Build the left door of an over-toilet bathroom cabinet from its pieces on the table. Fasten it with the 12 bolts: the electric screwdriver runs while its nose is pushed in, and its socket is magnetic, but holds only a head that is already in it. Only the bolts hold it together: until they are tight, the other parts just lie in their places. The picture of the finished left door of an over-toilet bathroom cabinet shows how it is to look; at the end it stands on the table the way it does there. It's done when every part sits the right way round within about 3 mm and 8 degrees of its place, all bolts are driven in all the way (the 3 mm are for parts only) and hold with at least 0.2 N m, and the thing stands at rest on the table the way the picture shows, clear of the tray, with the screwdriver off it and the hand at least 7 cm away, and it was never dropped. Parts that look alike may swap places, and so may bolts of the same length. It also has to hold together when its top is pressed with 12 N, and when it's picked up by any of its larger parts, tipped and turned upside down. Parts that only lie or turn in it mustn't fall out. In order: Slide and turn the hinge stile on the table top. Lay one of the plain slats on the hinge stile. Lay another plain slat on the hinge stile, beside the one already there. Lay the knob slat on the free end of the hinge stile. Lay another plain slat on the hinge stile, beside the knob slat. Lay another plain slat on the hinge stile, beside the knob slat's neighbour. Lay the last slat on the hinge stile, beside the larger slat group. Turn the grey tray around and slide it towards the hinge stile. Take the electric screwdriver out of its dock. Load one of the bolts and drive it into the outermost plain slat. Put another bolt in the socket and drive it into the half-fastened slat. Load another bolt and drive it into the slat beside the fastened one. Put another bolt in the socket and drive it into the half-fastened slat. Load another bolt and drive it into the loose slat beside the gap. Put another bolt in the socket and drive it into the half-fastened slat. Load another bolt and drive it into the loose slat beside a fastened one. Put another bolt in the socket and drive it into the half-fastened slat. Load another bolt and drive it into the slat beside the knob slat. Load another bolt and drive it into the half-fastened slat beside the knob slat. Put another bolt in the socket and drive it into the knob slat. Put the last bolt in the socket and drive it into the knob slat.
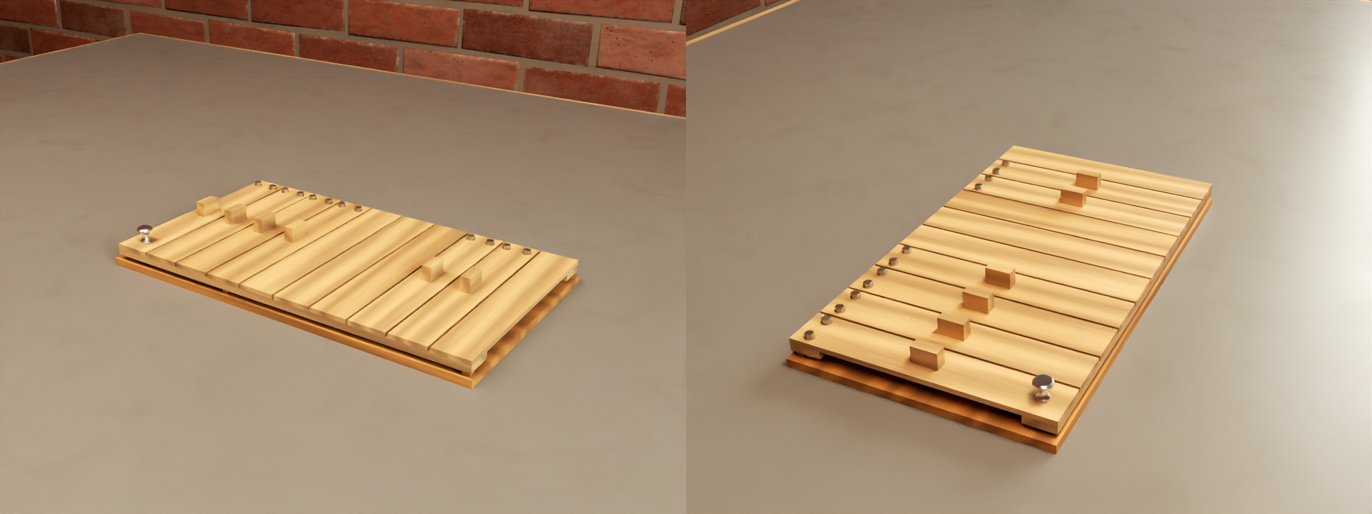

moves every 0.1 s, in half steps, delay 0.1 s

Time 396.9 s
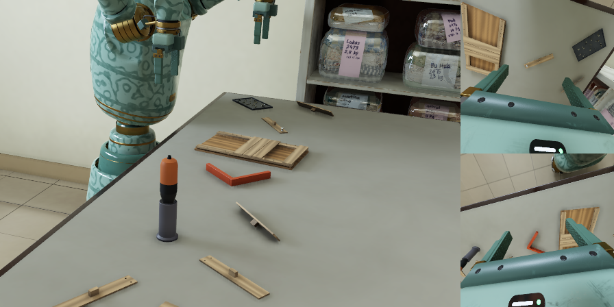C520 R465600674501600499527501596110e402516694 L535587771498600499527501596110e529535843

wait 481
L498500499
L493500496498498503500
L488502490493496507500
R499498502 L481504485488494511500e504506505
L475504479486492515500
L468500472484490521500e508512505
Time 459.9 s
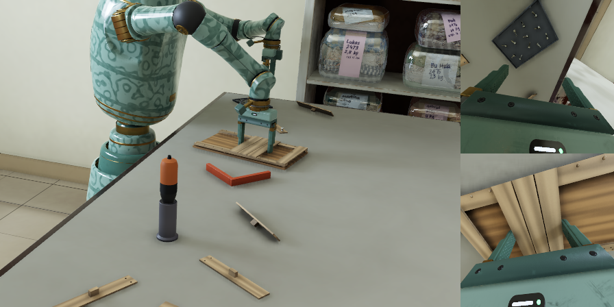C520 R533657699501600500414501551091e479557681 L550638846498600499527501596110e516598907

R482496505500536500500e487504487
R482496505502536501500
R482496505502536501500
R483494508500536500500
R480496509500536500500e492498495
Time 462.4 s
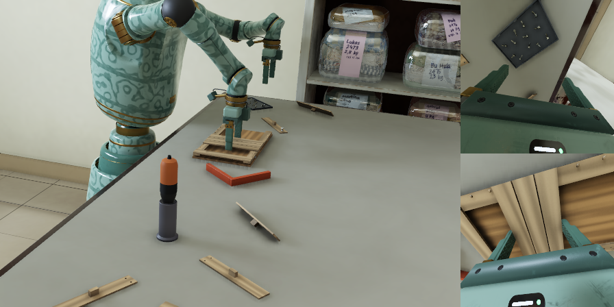C520 R515657705501600499527501596091e471552677 L550638846498600499527501596110e516599908

R500504500
R499504502
R499496502
hold
hold
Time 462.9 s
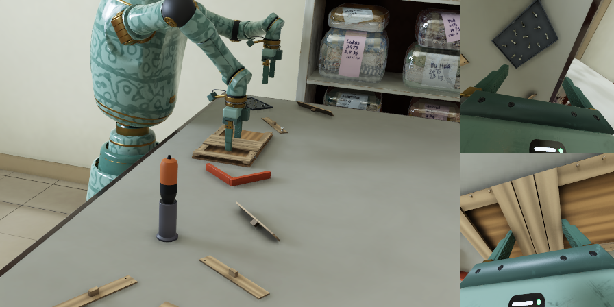C520 R515657705501600499528501596091e472552677 L550638846498600499527501596110e516599908

hold
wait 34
R500496500501500498519
R500498500500500500500
hold
hold
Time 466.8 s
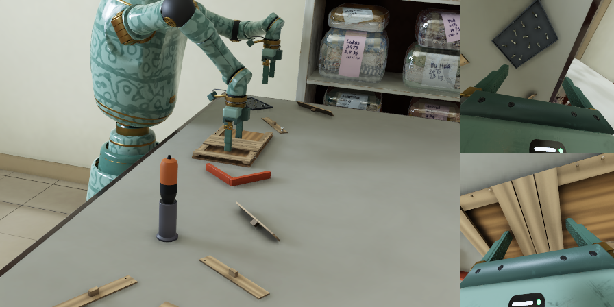C520 R516657705501600499528501596110e472552677 L550638846498600499527501596110e516599908

R497500501
hold
hold
R500490500
R500474500
R494456498e472484489
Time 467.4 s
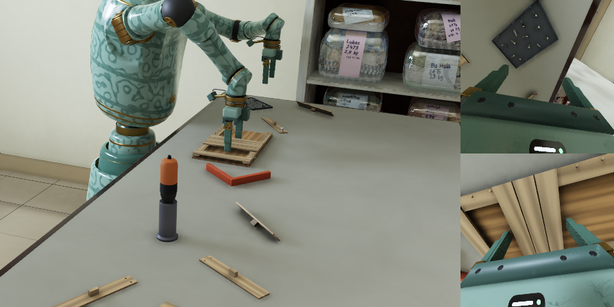C520 R515656705501600499528501596110e470551677 L550638846498600499527501596110e516599908

R486444496500502500460e455488478
R466452483500506500460
R440468468500510500460
R419486456501514503460
R410496451499516502460
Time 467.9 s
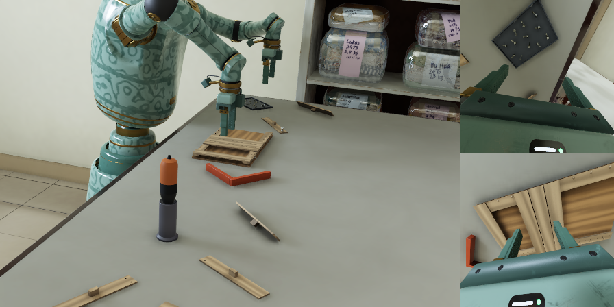C520 R508646702502600499532500595064e458548672 L550638846498600499527501596110e517599908

R409500453499516502500e384532462
R410500455499518502500
R419500459499516502500
R433500468499512502500e408532495
R447498475501510503500e445488507
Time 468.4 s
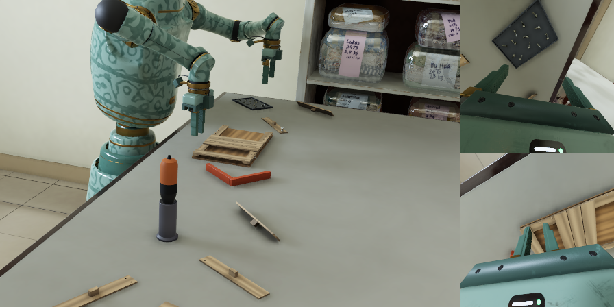C520 R486645690502600499546500589024e426558663 L550638846498600499527501596110e516599908

R457496479499508502500
R469498485499506502500
R486498493
hold
hold
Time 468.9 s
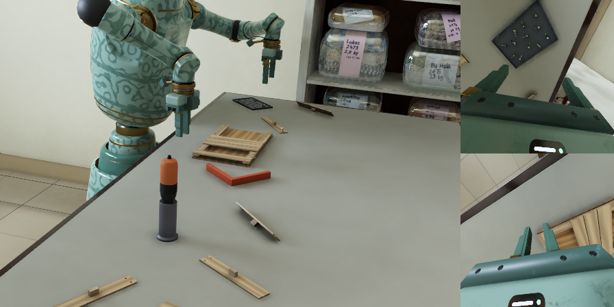C520 R476644686501600500551500586024e417553665 L550638846498600499527501596110e516599908

hold
R498500499
B500498500
B500495500
B500490500
B500485500
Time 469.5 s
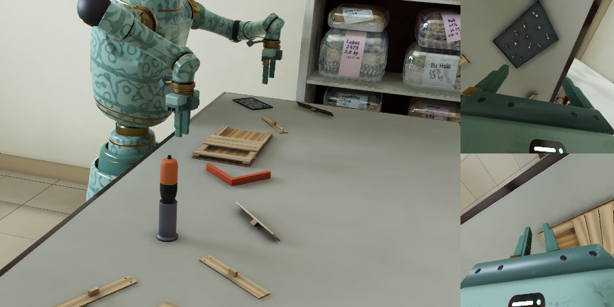C520 R476644685501600499551500586024e417553664 L550638845498600499527501596110e516599907

B501480500
B501475500
B500470500
B500466500
B501462500
